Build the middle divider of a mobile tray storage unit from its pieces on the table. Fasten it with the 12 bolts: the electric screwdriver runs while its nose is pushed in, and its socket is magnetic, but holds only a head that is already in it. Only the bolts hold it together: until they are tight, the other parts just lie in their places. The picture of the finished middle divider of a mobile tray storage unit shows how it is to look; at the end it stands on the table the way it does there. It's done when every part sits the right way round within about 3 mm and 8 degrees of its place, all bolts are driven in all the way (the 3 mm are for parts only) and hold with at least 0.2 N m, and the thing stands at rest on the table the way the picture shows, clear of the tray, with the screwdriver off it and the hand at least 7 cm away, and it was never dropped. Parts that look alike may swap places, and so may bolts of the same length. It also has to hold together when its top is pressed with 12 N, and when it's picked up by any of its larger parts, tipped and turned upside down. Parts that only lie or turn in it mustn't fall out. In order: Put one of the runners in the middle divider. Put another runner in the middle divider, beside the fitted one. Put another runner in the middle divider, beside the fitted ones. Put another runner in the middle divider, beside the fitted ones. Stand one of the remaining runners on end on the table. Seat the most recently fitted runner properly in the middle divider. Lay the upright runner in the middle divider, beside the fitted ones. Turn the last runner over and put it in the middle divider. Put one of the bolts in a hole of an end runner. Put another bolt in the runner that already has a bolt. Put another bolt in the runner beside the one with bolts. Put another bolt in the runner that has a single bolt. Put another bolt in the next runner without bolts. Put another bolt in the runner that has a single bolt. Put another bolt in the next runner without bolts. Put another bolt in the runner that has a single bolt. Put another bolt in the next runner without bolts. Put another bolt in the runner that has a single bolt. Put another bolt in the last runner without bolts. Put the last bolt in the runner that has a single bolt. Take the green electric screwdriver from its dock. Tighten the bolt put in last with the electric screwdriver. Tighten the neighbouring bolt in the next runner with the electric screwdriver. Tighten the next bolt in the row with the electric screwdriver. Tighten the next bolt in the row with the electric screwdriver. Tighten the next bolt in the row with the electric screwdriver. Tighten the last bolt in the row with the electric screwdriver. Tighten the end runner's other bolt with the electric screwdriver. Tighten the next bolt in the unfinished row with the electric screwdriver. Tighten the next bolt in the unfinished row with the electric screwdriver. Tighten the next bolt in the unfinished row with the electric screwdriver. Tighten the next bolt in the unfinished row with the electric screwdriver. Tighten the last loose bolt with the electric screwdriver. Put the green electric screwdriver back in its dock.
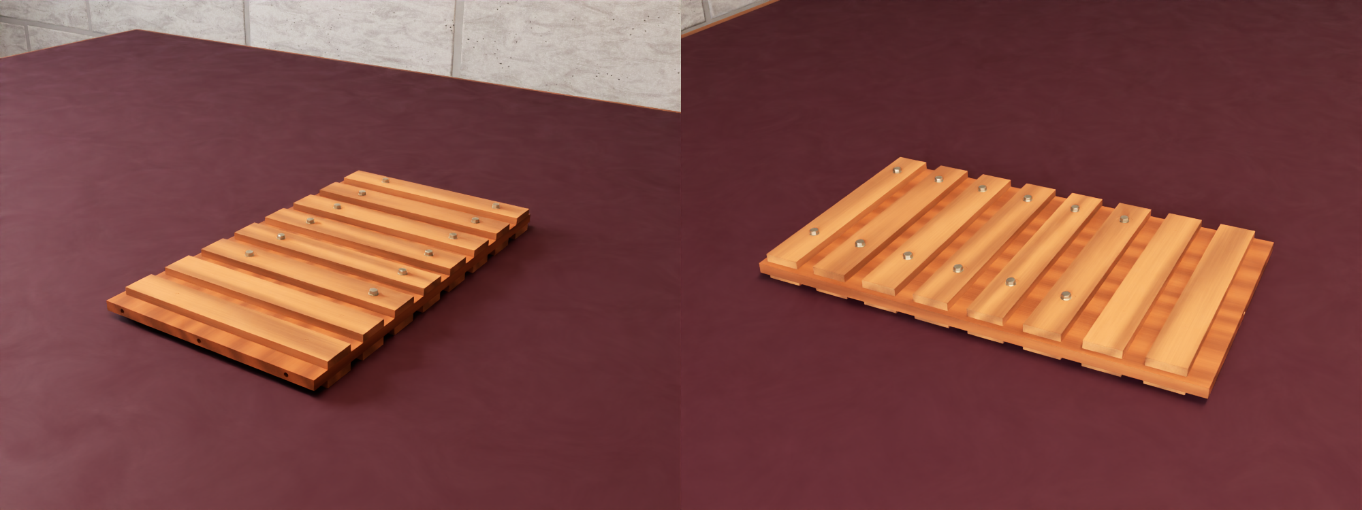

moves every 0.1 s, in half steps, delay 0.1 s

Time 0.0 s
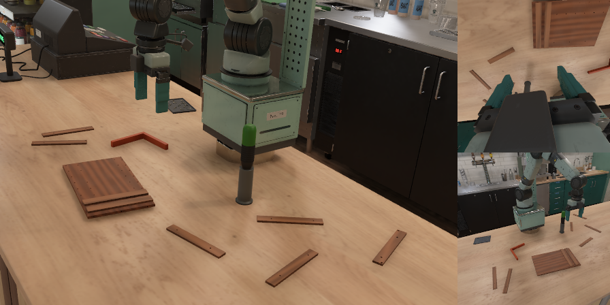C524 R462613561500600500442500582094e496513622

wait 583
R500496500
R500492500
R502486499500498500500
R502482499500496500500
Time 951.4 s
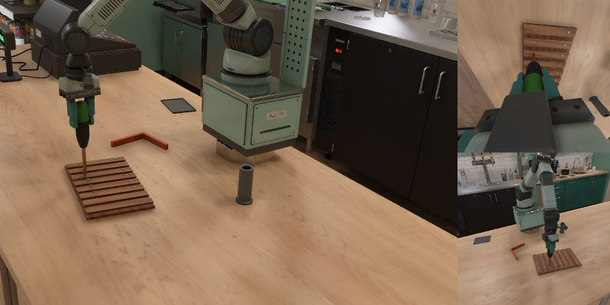C524 R411642594500600500576500564036e470532616

hold
hold
hold
R500508500
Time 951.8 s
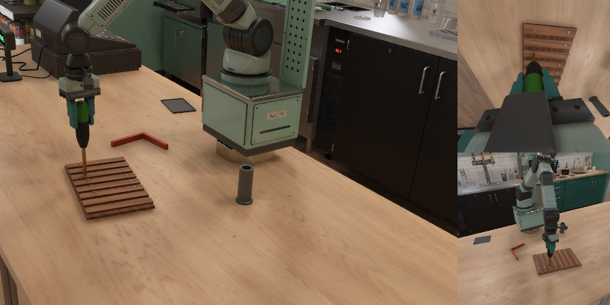C524 R411642594500600500576500564036e470532616

hold
hold
hold
hold
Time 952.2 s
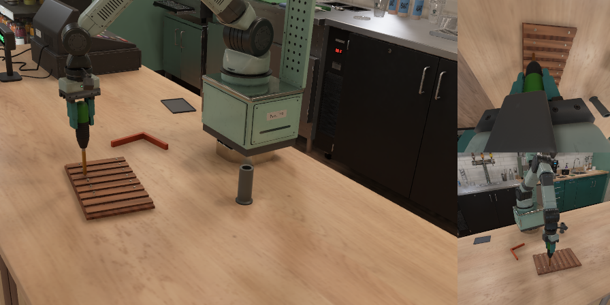C524 R411643594500600500576499564036e470532616

hold
R500508500
hold
hold
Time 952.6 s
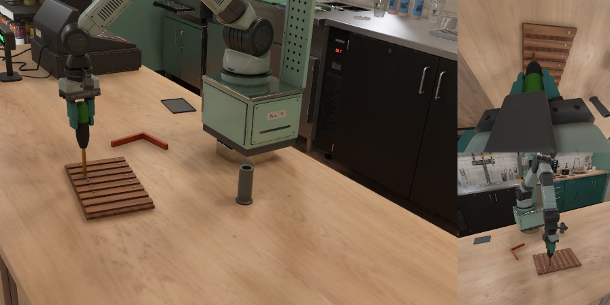C524 R410643594501600500576500564036e470532616

hold
hold
hold
hold
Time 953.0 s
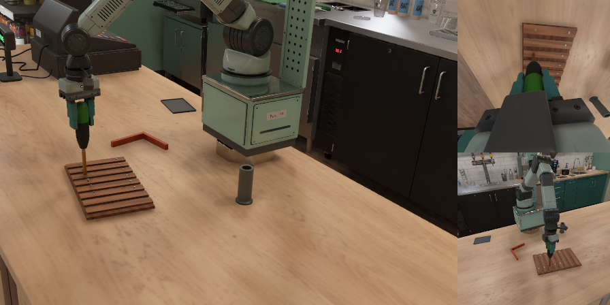C524 R410643594501600500576500564036e469532616

hold
R501508502
hold
hold
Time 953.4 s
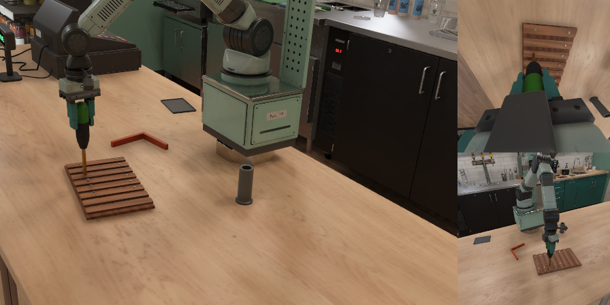C524 R411643594500600500576500564036e469532616

R500506500
hold
R500508500
hold
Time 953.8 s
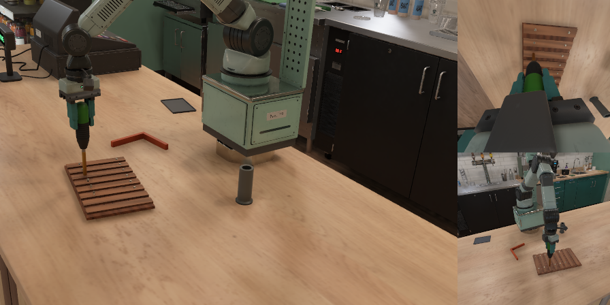C524 R411643594500600500576500564036e469532616

hold
hold
hold
hold
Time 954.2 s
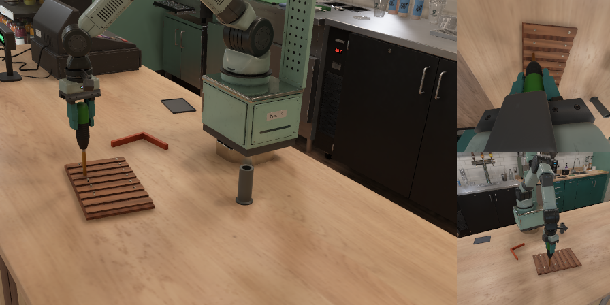C524 R411643594500600500576500564036e469533616

R500508500
hold
hold
hold
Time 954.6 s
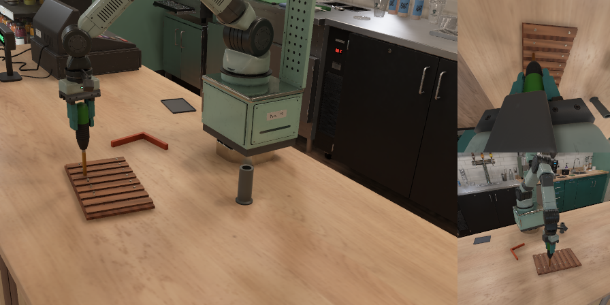C524 R411644594500600500576500565036e469533616

hold
hold
R500508500
hold
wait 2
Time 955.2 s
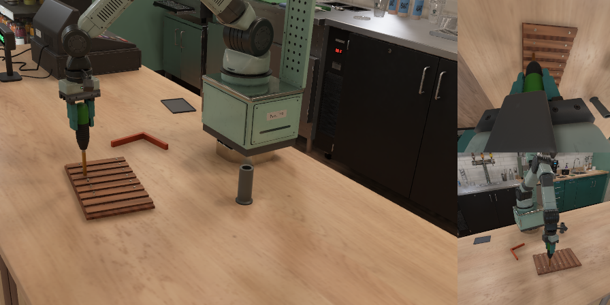C524 R410644594501600500576499564036e469533616

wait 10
R502506499501500502500
R505504497502500503500
R510502490507500508500
R518502480514500513500
R525506472520500518500
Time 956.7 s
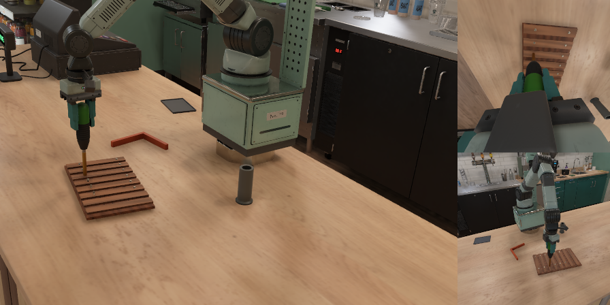C524 R411643593498600502577500564036e471532614

R532510467524500521500
R533512465526500522500
R534516464527500523500
R530514469524500521500
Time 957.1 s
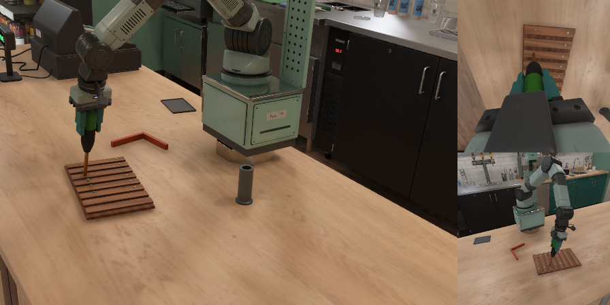C524 R417644587483596520577500564036e485536600

R523510473521500516500
R515500482512500509500
R509488492
R497480502495500496500
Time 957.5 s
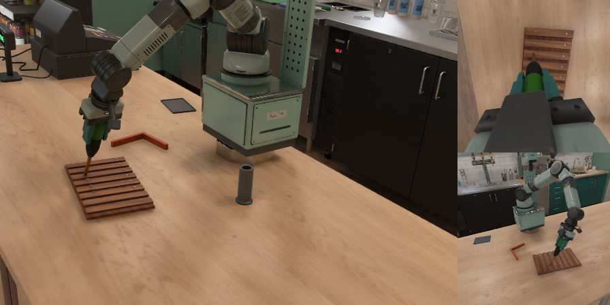C524 R422646581471589534576500565036e497544589

R485478511486500487500
R477478516477500481500
R473480518473500477500
R473484521472500475500
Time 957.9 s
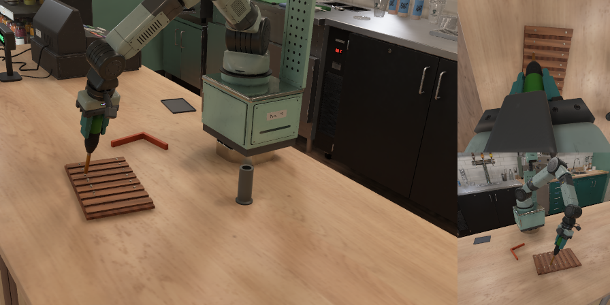C524 R420642583478594526576500565036e491538596

R471484522469500474500
R474488520473500477500
R479492515478500483500
R489498509487500489500
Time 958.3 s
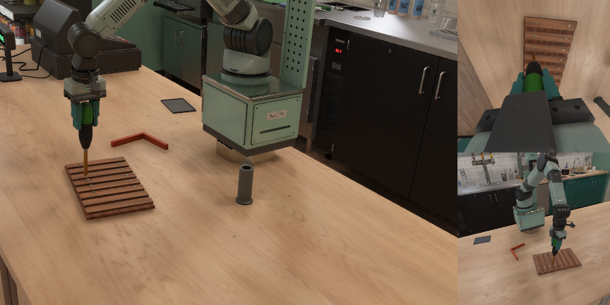C524 R414639587495600506576500564036e476532610

hold
hold
hold
hold
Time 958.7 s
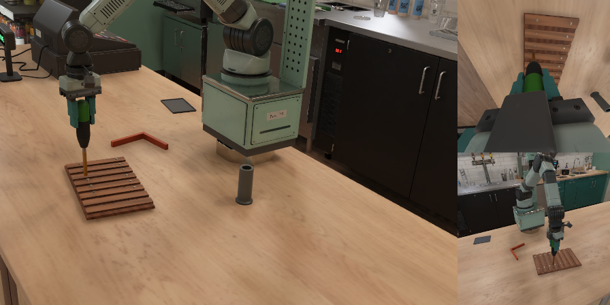C524 R413639588500600500576500565036e473532614

hold
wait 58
R502498496
R505498493
R509500488
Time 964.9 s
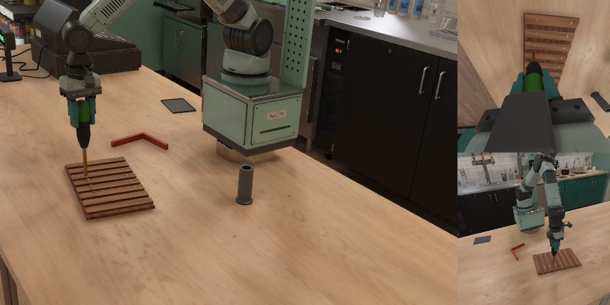C524 R413639588500600500576500564036e473532613

R511502487
R508504491
R502506496
R502506499
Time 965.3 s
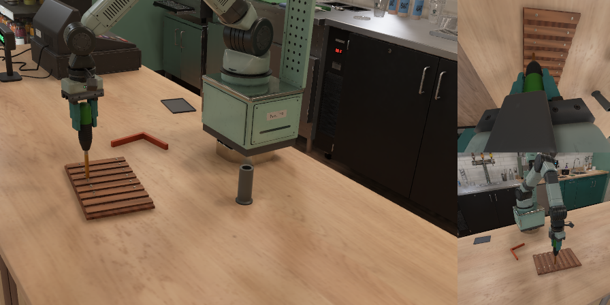C524 R415640586500600500576500564036e474532612

R500504500
hold
R498504501
hold
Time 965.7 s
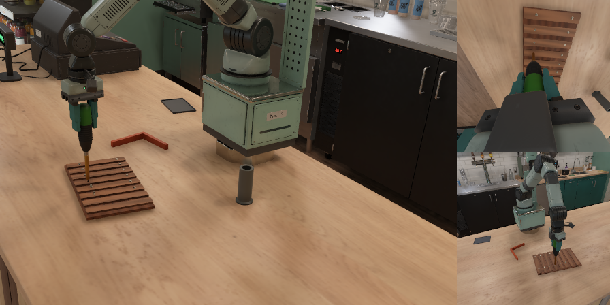C524 R415641585500600500576500564036e473532612

hold
hold
hold
hold
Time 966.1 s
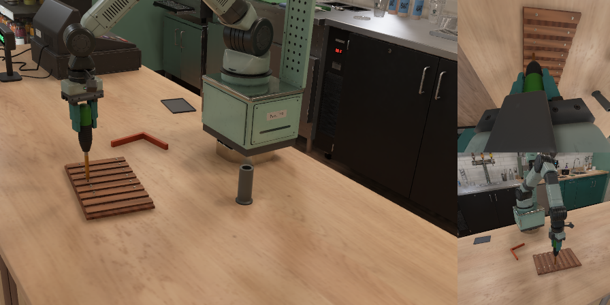C524 R414641586501600500576500564036e473532612

hold
hold
hold
hold
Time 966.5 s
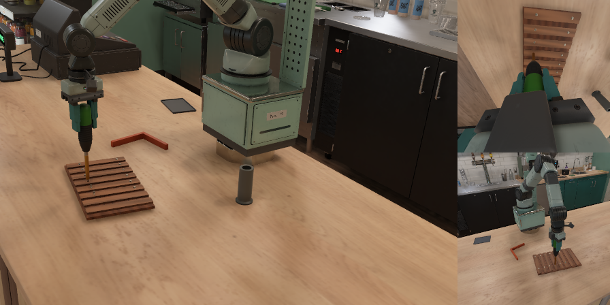C524 R414641586501600500576500564036e473532612

R500504500
R501506502
hold
R501506502
R500506500
R500508500
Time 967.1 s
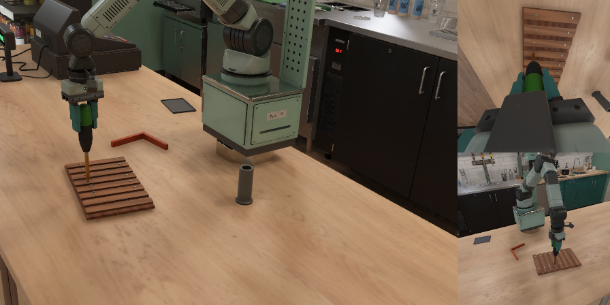C524 R415641586500600500576500564036e473532612

hold
hold
hold
R500506500
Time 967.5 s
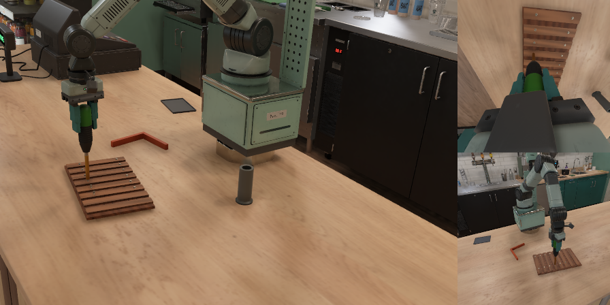C524 R415642586500600500576500565036e473533612

R500508500
hold
hold
hold
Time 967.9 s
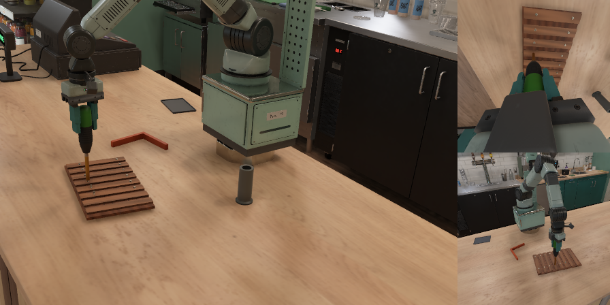C524 R415642586500600500576500565036e473533612

R500506500
hold
R500506500
R500506500
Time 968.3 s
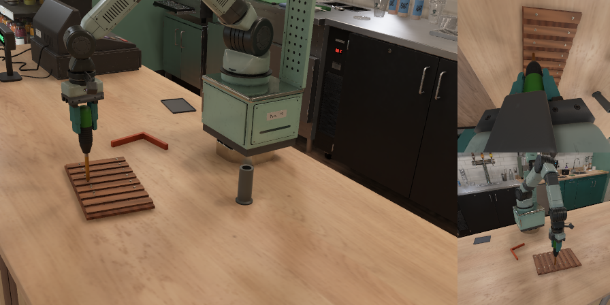C524 R415642586500600500576500565036e473533612

hold
R500506500
hold
R500508500
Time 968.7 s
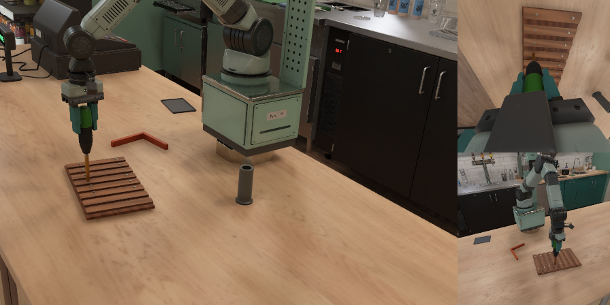C524 R415642586500600500576500565036e473533612

hold
hold
hold
hold
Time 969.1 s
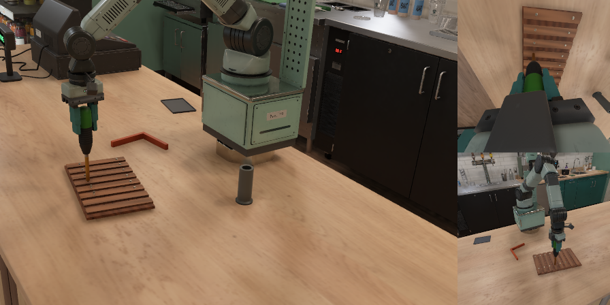C524 R415643586500600500576500565036e473533611

hold
hold
R500506500
hold
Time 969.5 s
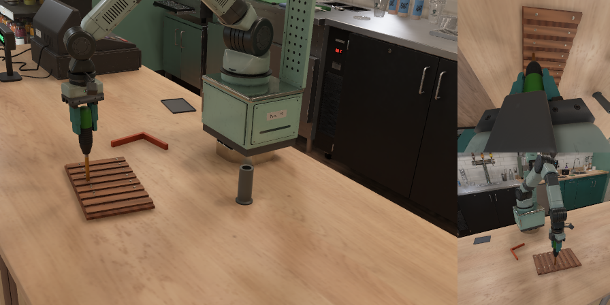C524 R415643586500600500576500565036e473533611

R500508500
hold
hold
hold
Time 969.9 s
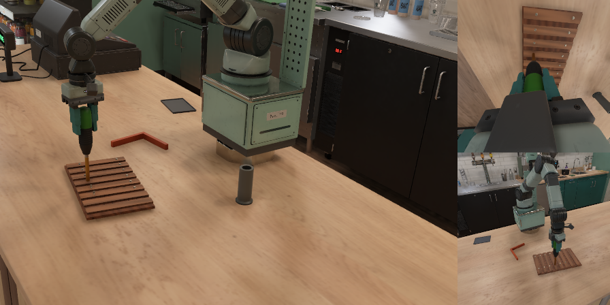C524 R415643586500600500576500565036e473534611

hold
hold
hold
hold
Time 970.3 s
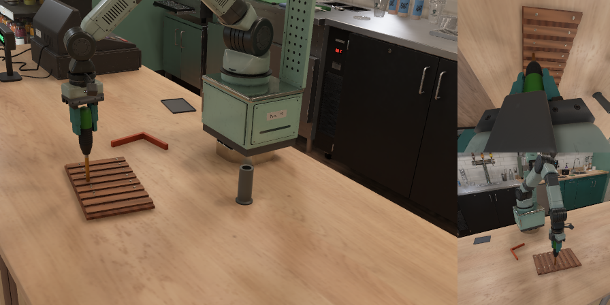C524 R415643586500600500576500565036e473534611

R500508500
hold
hold
hold
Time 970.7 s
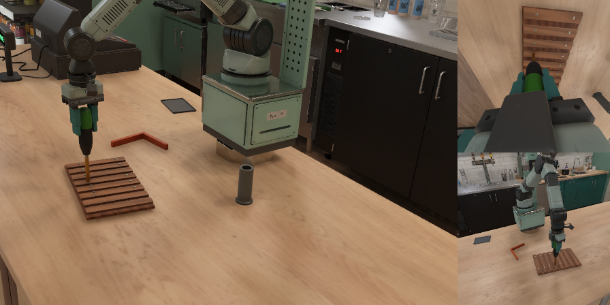C524 R415643585500600500576500565036e473534611

hold
hold
hold
hold
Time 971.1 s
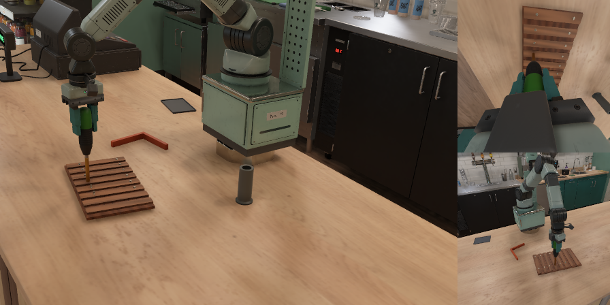C524 R415643586500600500576500565036e473534611

hold
R500508500
hold
R500506500
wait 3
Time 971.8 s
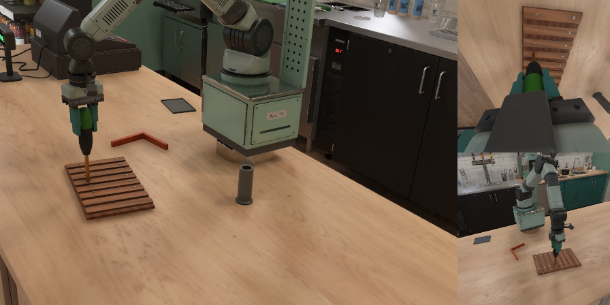C524 R415644586500600500576500565036e473534611

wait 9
R502504499502500503500
R506502494506500506500
R514500485513500511500
R521502476519500517500
R526506469524500521500
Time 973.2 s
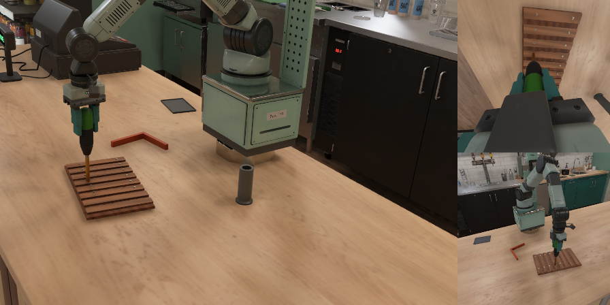C524 R416643584497600504576500565036e476534608

R529510467527500523500
R528514465528500525500
R528514465527500523500
R523510473523500519500
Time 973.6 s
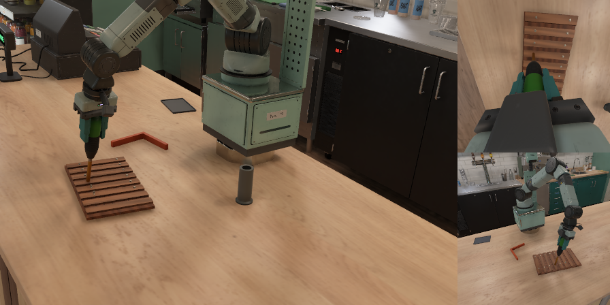C524 R422644577481595523576500564036e491540594

R518504480516500516500
R508490491
R501480497500500500500
R490476506488500491500
